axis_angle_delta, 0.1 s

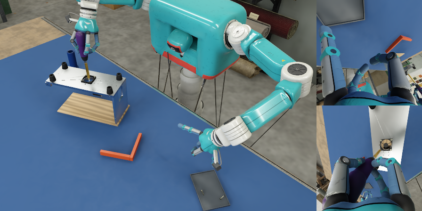R 563 -93 315, 37 14 -92, -85 44 -28, 23, tips 0 -22 120, 16 0 118, 0 15 118, -20 0 120. L 473 409 105, 4 -59 -80, 99 13 -5, 8, tips 0 11 111, 93 0 111, 0 -10 111, -96 0 109. Base. Camera 1054 800 910, -53 -53 -66, -71 70 1

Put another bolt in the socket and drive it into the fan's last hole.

right position: -0.1 0.0 0.0; rotation: -0.32 0.01 0.95 0.1; gripper: 0.8; thumb: 0.0 2.6 -1.8; index: -2.0 -1.1 -1.3; middle: -0.4 -1.2 -0.6; ring: 3.1 -1.0 -2.2
left position: 0.8 2.9 -0.5; rotation: 0.34 -0.49 -0.80 23.0; thumb: 0.0 0.0 -0.1; index: 0.3 0.0 -0.3; middle: 0.0 0.0 0.0; ring: 0.0 0.0 0.0
base: 0.0 0.0 0.0
